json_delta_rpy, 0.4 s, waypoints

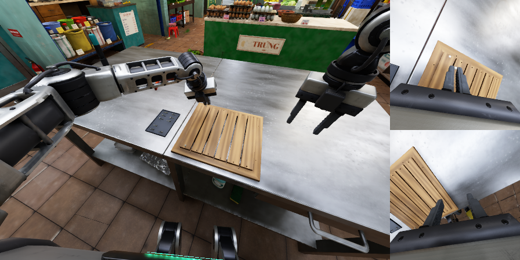R 391 -269 930, 0 0 -100, -57 -82 0, 54. L 593 -9 840, 40 -29 -87, -8 -96 28, 6. Base. Head 4 48. Camera 118 6 1187, 66 5 -75, 8 -100 0

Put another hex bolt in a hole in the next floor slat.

{"left": {"position": {"x": 14.6, "y": -34.3, "z": -10.4}, "rotation": {"roll": 12.2, "pitch": -10.5, "yaw": -10.6}, "grip": 0.03}, "head": {"pan": -0.1, "tilt": 0.0}}
